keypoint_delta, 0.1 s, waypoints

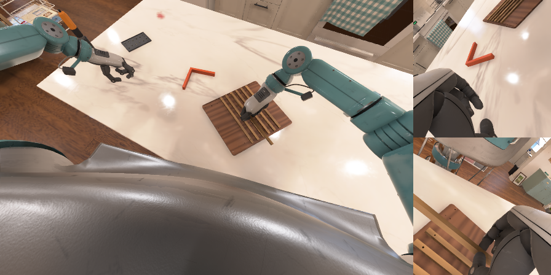R 164 471 265, 0 100 0, -88 0 -47, 0, tips 18 36 106, 19 54 108, 7 43 69. L -346 456 441, 0 100 0, -91 0 -42, 10, tips 18 -29 106, 17 -65 108, 6 -44 74. Base. Head 15 69. Camera 548, 0 93 36, 100 0 0

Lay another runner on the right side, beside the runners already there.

R451532507t501502499i501498499m500500501 L501500499495500498504500502t500500500i500499500m500500500 B500500500
